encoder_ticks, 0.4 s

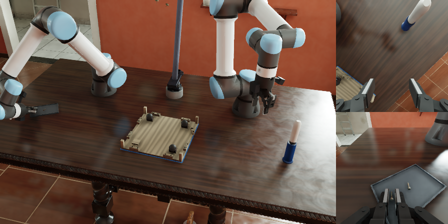R joints -39 36 99 81 123 -22, 392 -688 31, -86 1 -50, 1 100 0, 11. L joints -26 -13 109 96 90 -76, 469 469 296, -1 0 -100, 77 64 -1, 63. Camera 1724 401 1075, -80 -20 -56, -25 97 1
1601,2457,3170,2972,3444,1798,11,1754,1895,3292,3138,3073,1183,63

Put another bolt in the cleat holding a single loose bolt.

1600,2461,3174,2982,3445,1797,11,1754,1896,3292,3138,3073,1183,63
